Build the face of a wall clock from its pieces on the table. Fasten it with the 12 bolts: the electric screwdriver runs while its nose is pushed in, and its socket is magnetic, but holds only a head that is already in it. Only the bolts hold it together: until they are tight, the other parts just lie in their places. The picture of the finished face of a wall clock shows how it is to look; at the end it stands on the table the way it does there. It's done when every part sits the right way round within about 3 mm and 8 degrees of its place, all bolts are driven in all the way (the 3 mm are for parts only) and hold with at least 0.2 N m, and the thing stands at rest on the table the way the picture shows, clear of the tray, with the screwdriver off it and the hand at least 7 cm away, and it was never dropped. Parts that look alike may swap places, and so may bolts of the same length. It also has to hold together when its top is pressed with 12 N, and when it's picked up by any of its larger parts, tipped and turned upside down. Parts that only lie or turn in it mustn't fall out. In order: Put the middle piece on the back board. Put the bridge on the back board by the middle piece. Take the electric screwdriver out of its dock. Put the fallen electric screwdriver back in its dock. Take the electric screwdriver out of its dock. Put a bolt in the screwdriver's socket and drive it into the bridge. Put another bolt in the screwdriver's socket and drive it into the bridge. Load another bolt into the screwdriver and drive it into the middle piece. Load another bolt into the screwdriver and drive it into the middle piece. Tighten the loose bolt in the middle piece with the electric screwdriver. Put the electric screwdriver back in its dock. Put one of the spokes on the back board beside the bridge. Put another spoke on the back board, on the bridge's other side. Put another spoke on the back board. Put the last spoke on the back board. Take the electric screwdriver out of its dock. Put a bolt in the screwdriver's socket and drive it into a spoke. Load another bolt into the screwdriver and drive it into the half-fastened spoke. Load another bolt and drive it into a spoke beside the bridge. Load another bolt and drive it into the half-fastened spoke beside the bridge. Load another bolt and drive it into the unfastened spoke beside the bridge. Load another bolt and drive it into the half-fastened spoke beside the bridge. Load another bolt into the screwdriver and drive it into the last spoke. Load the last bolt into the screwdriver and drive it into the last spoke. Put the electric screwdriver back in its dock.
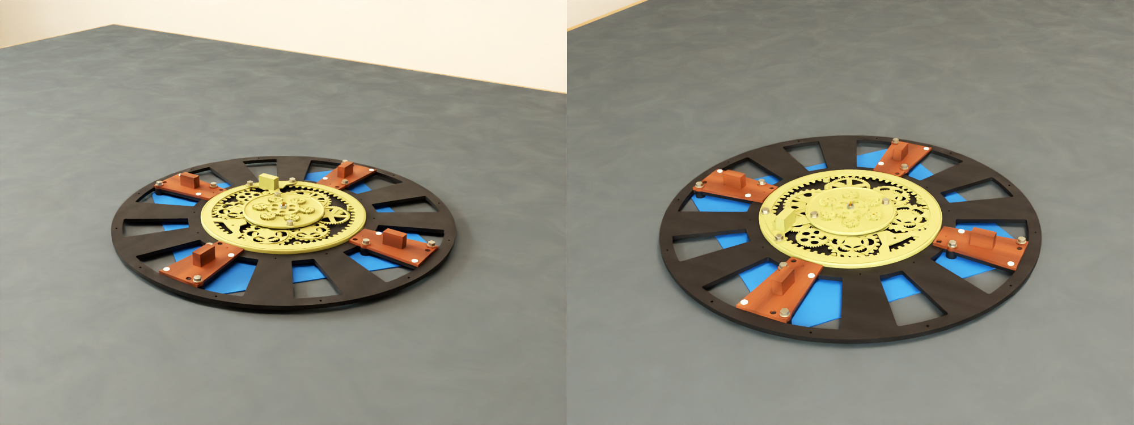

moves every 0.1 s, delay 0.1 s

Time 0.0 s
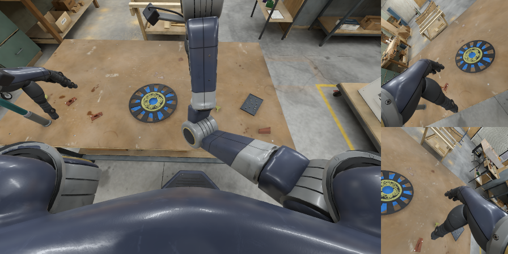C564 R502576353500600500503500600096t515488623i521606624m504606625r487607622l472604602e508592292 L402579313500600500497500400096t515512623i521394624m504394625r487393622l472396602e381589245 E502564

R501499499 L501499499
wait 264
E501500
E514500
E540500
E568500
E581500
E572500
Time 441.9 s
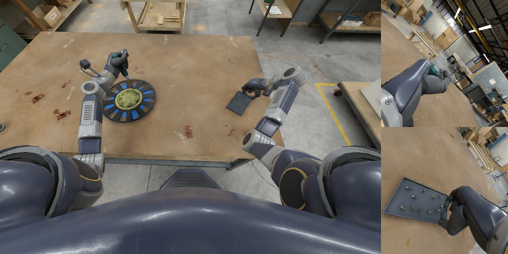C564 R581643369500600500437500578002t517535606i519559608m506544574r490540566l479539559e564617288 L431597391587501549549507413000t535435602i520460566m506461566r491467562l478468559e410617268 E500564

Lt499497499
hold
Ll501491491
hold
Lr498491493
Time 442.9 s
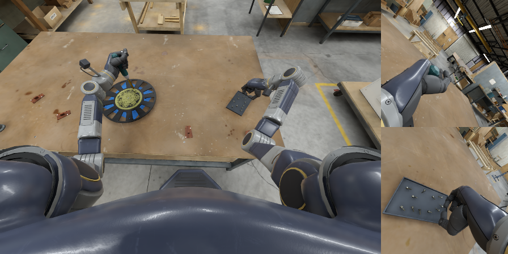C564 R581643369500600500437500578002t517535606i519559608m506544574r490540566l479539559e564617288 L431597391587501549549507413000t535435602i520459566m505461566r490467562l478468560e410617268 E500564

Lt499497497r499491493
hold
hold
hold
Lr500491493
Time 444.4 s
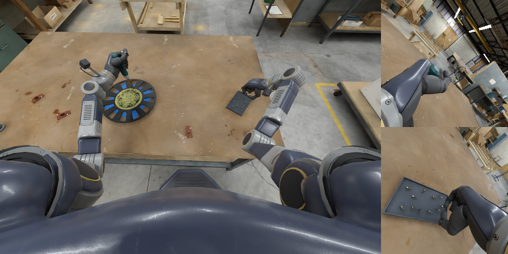C564 R581643369500600500437500578002t517535606i519559608m506544574r490540566l479539559e564617288 L431597391587501549549507413000t535435602i520459566m505461566r491467562l478468560e410617268 E500564

hold
hold
Lr498492493
Ll500492491
Lm499495489
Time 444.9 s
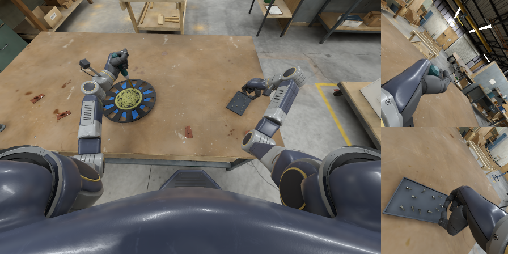C564 R581643369500600500437500578002t517535606i519559608m506544574r490540566l479539559e564617288 L431597391587501549549507413000t535435602i520459566m505461566r490467562l478468560e410617268 E500564

hold
hold
hold
Lr500491493
hold
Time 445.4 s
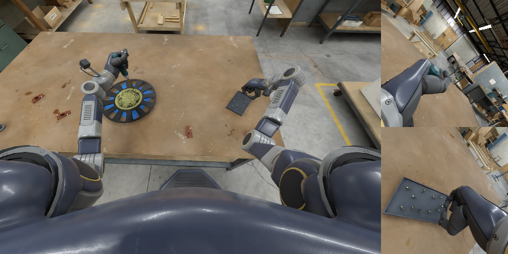C564 R581643369500600500437500578002t517535606i519559608m506544574r490540566l479539559e564617288 L431597391587501549549507413000t535435602i520459566m505461566r490467562l478468560e410617268 E500564

hold
Lm500495489
hold
hold
hold
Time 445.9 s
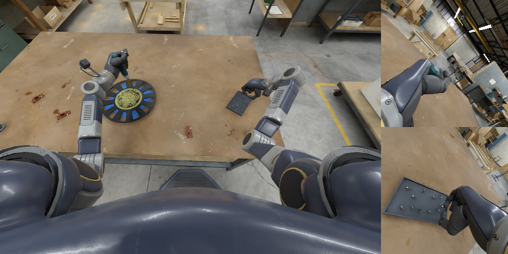C564 R581643369500600500437500578002t517535606i519559608m506544574r490540566l479539559e564617288 L431597391587501549549507413000t535435602i520459566m505461566r491467562l478468560e410617268 E500564

hold
hold
hold
hold
Lt499497497
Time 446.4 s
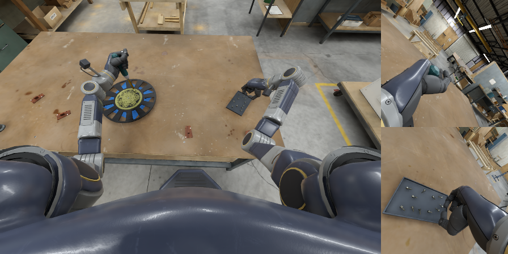C564 R581643369500600500437500578002t517535606i519559608m506544574r490540566l479539559e564617288 L431597391587501549549507413000t535435602i520459566m505461566r491467562l478468560e410617268 E500564

hold
hold
hold
Lr498491493
Lt499498499m500495489
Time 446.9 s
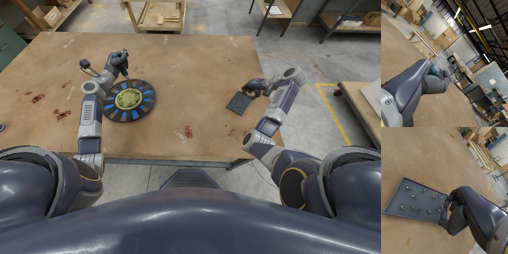C564 R581643369500600500437500578002t517535606i519559608m506544574r490540566l479539559e564617288 L431597391587501549549507413000t534434601i520459566m505461566r491467562l478468560e410617268 E500564

hold
hold
hold
Lr499491493
hold
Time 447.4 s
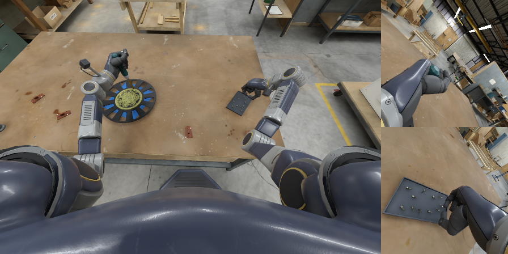C564 R581643369500600500437500578002t517535606i519559608m506544574r490540566l479539559e564617288 L431597391587501549549507413000t534435601i520459566m505461566r490467562l478468560e410617268 E500564

hold
hold
Lt499498499r500491493
hold
hold
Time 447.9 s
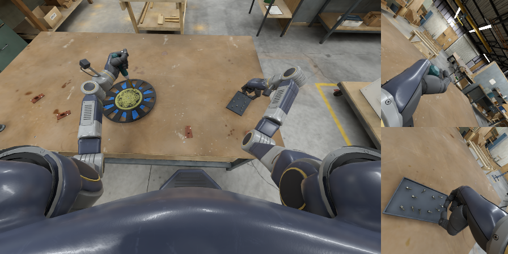C564 R581643369500600500437500578002t517535606i519559608m506544574r490540566l479539559e564617288 L431597391587501549549507413000t534435601i520459566m505461566r491467562l478468560e410617268 E500564

hold
hold
hold
hold
hold
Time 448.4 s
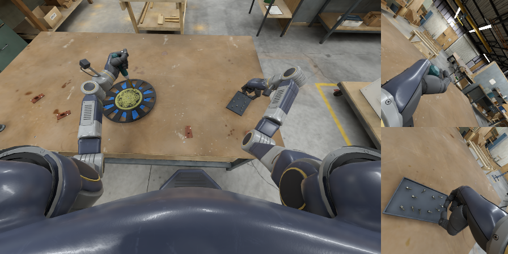C564 R581643369500600500437500578002t517535606i519559608m506544574r490540566l479539559e564617288 L431597391587501549549507413000t534435602i520459566m505461566r491467562l478468560e410617268 E500564

hold
Lr499492493
hold
hold
Lt499497499l501491490
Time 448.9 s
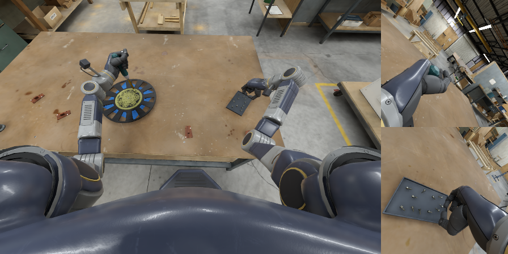C564 R581643369500600500437500578002t517535606i519559608m506544574r490540566l479539559e564617288 L431597391587501549549507413000t534435602i520459566m505461566r491467562l478468560e410617268 E500564

hold
hold
Lr498491493
L501500499
L501502499
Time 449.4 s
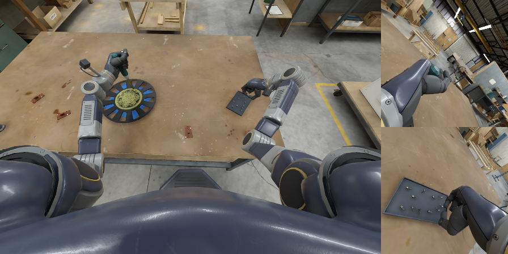C564 R581643369500600500437500578002t517535606i519559608m506544574r490540566l479539559e564617288 L432597391587501549549507413000t535435602i520459566m505461566r490467562l478468560e410617268 E500564

L506503501498500503500
L513504503497500508500e490493503
L519506506495500512500l500492491
L524509508493499515500r499491493
L526512508493499517500t499497497
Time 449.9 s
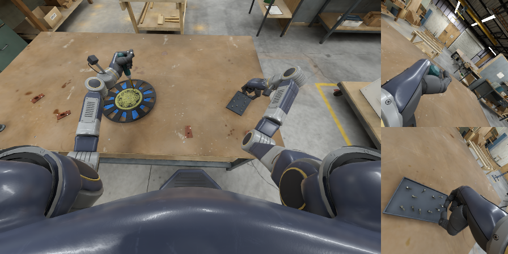C564 R581643369500600500437500578002t517535606i519559608m506544574r490540566l479539559e564617289 L438600394586516549548509413000t535435602i520459566m505461566r490467562l478468560e406614269 E500564

L526513508493500517500
L522512507494500515500e488480517
L518509506495500512500
L511501503497499508500r500491493
L505493501
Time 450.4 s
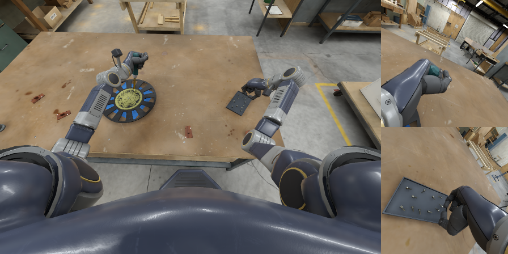C564 R581643369500600500437500578002t517535606i519559608m506544574r490540566l479539559e564617288 L449608398578542545544513411000t534434601i520459566m505461566r490467562l478468560e400605276 E500564

L500487498500499499500l500492490
L497486495501500497500
L492478490503500492500m501495488e494500491
L488468484505500487500
L487462481506500485500t500497499
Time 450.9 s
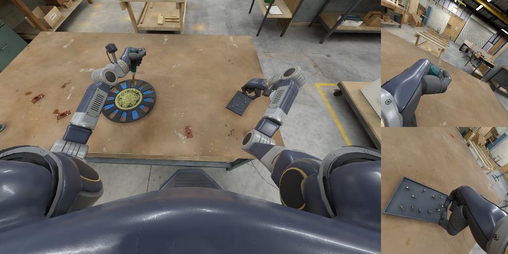C564 R581643369500600500437500578002t517535606i519559608m506544574r490540566l479539559e564617288 L448599395581534548547512412000t534434601i520459566m506461566r491467562l478468559e399605275 E500564

L488461482506501484500r499492493
L490469485505501487500m500495488e501505490
L493479490504500492500
L496488495502500496500t499497498
L500495497m499495489
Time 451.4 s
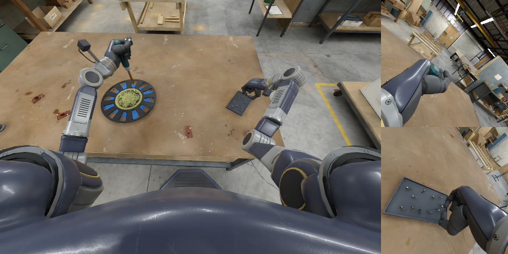C564 R581643369500600500437500578002t517535606i519559608m506544574r490540566l479539559e564617288 L442582388586510549549508413000t535435602i520459566m506461566r491467562l478468559e399609268 E500564

hold
L501499499500500500500
Lr498491493
hold
hold
hold
Lt499497497r499491493
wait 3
Ll500491491
Lt499498499
Lm500495489r500491493
hold
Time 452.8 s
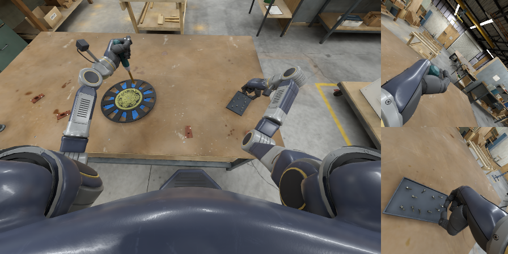C564 R581643369500600500437500578002t517535606i519559608m506544574r490540566l479539559e564617288 L442582388587509549549508413000t535435601i520459566m505461566r491467562l478468560e399609268 E500564

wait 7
Lr499491494
hold
Lt499498499
hold
hold
Lr498492493
hold
hold
hold
hold
hold
Lr500491493
Lt499497499
hold
hold
Rt500498500i499502500 Lm500494489
R500499500500494500500
R499500501500487500500
R499500502500484500500
R499500502500484500500
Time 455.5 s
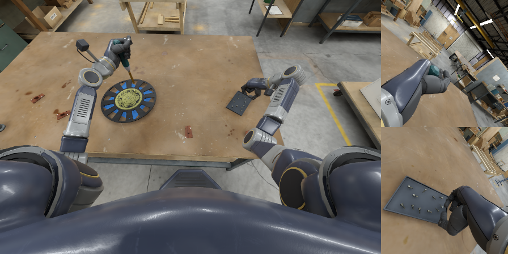C564 R581643369500600500430500572004t517533606i518561608m506544574r490540566l479539559e566615290 L442582388587509549549508413000t535435603i520459566m505461566r491467562l478468560e399609268 E500564

R499499501500489500500 Lt499497497
R500499499500495500500
hold
hold
Lr498492493
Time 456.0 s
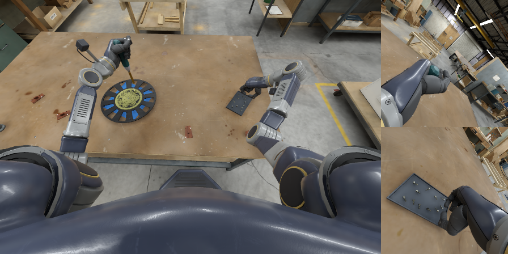C564 R580643370500600500419500559004t517533606i518561608m506544574r490540566l479539559e568612294 L442582388587509549549508413000t534434601i520459566m505461566r491467562l478468560e399609268 E500564

hold
hold
hold
Lr499491493
hold
Lt499497499
Ll501492490
Lr500491493
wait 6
Lt499497497
hold
Lr499491493
hold
Ll500491491
hold
hold
Lt499498499r498491494
hold
hold
hold
hold
Lr499492493
hold
hold
Lt500497499l500492490
hold
Lr500491493
hold
R500501499 Lt499497498
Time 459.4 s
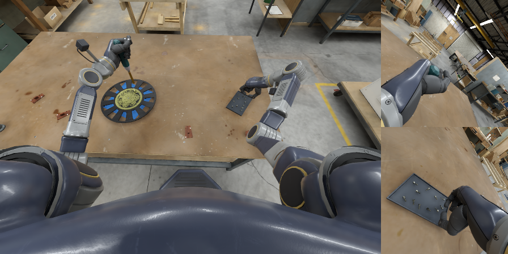C564 R580643370500600500419500559004t517533606i518561608m506544574r490540566l479539559e568612294 L442582388587509549549508413000t535435602i520459566m506461566r491467562l478468559e399609268 E500564

R498503497
R497506495
R496510493
R496511494 Lt499497497
R498510496
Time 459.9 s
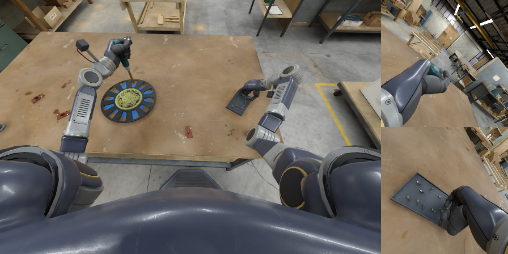C564 R579647368500600500419500559004t517533606i518561608m506544574r490540566l479539559e567614291 L442582388587509549549508413000t535435602i520459566m506461566r491467562l478468559e399609268 E500564

R500507498
R500504499
R501504498
Lr499491493
Lt499498499
hold
Ri500501501
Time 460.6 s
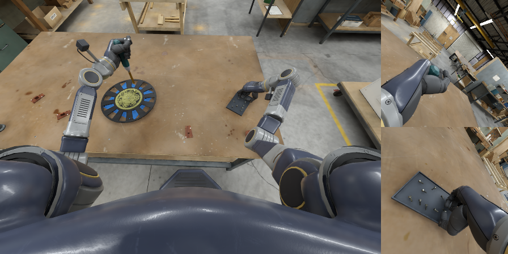C564 R579649368500600501419500559004t517533606i518561607m506544574r490540566l479539559e567615291 L442582388587509549549508413000t535435601i520459566m506461566r491467562l478468559e400609268 E500564

hold
R500503498t501499501
R500502498t500500501 Lr498492493l500491491
R500501498t500503499i500498500r500500499
Rt501505498i501496499m500500497r500500497l500500498
Rt501505498i501495498l501500497
Rm500500497r500500497 Lr499491493
R501500499t500503499i500498499m500500497r500500497l501501497
Rm500500497r500500497 Lt499498499
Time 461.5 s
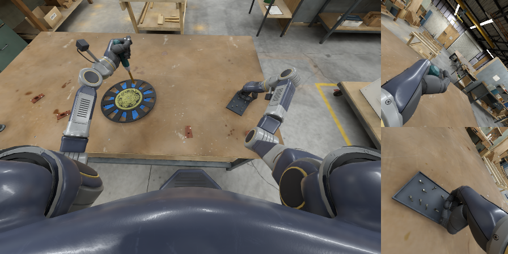C564 R578649368500600500419500559000t518539604i519556605m506544570r491540562l479539557e567615290 L442582388587509549549508413000t535435601i520459566m506461566r490467562l478468560e399609268 E500564

Rt500502500i500498500m500500497r500500497l500500498
Rm500500497r500500497l500500498
Rt500502500i500498500m500500497l500500498 Lr500491493
R500500499t500502500i500498500m500500497r499501498l500501498
Lm499494489
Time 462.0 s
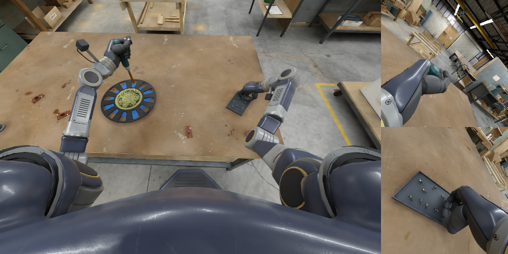C564 R579649368500600500419500559000t518541604i519555606m507544565r491540558l479540553e567615290 L442582388587509549549508413000t535435602i520459566m506461566r491467562l478468560e399609268 E500564

Rt500503499i500497499m500501498l500501499
Rr500501499l500501499
hold
Rr500502499l500501499
hold
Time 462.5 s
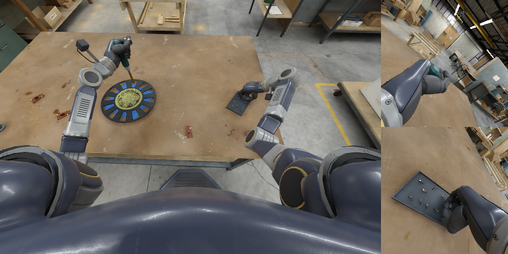C564 R579649368500600500419500559000t518541605i519554606m507545563r490541557l478541551e567615291 L442582388587509549549508413000t535435602i520459566m505461566r491467562l478468560e399609268 E500564

hold
Lr499491494
Rt500504498i501496498e505501497
R500499499t501509496i502492496m500500501r500500501l500499501 Lm500495489
R500497498t501513493i502488493
R500492499
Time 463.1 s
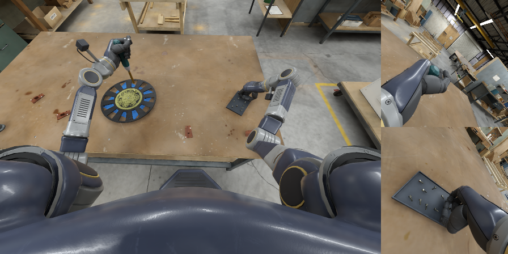C564 R579649368500600500419500559000t518541605i520554606m507545563r490543556l478542551e568615290 L442582388587509549549508413000t535435602i520459566m505461566r491467563l478468560e399609268 E500564

R500487499t502513492i501487491m500500499r500500499l500501500
R500486499
R500488499
R501492500 Lr498492493
hold
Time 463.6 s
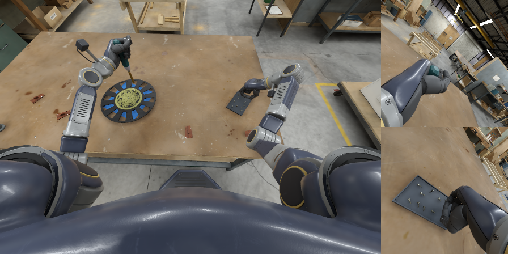C564 R578643368500600500419500559000t517542605i519554607m507545563r490543556l478542551e568614291 L442582388587509549549508413000t535435602i520459566m505461566r491467563l478468560e399609268 E500564

Rr500501500
Rl501500499
hold
R499498498501501499500 L502498498500501501500
R496494497502501498500 L508497496500502501500r500491493l500492490
R492488496504500497500 L517495492500504500500e499498502
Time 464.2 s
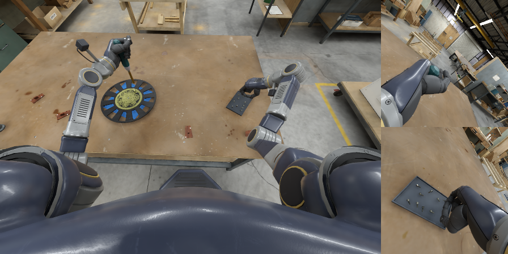C564 R578642368501600501420500560000t517542605i519554607m507545563r490543556l478542551e568614290 L443582388587509549548508413000t535435602i520459566m505461566r490467562l478468560e399609268 E500564

R486479494507501494500 L530492488500508500500m500494489
R481476491510502491500 L539490485500510500500e500497506
R478478487513502488500 L544489483499511499500
R477483484515502486500 L546489482499511499500e501497510
R477489482516503485500 L547489482500512499500
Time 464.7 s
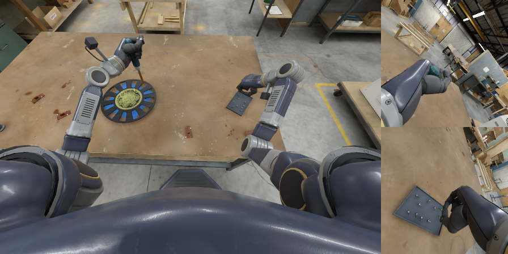C564 R571633365515598516421502562000t517542605i519554607m507545563r490543556l478542550e562620283 L459578382593508536535507407000t535435602i520459566m505461566r491467562l478468559e400608270 E500564

R476492481517503485500 L547489483500512499500e503496514
R476493481517502485500 L546490483500512500500
R476494480517503485500 L546490483500512500500e504494517
R474495480517503485500 L546490482500511499500e505494518
R472496479518503484500 L546490482500511499500
